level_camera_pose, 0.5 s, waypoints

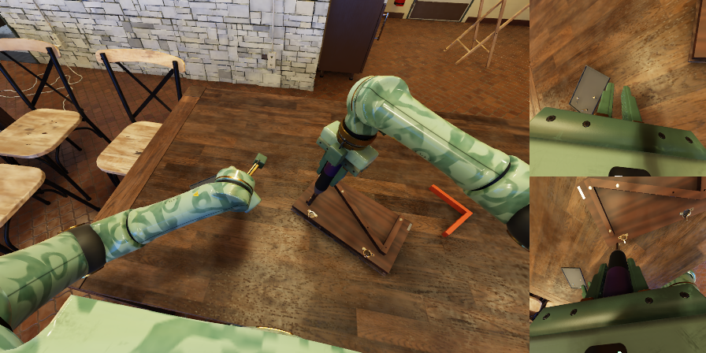R 153 420 325, -15 99 2, 63 11 -77, 33. L -58 526 359, 2 81 58, 64 44 -63, 15. Base. Camera 1394, 0 79 61, 100 0 0
R538605331485599502563511423033 L485631340502581558564544437015 B500500500

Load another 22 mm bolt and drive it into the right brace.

R534608332499600499558500418023 L459639350501597524575516436015
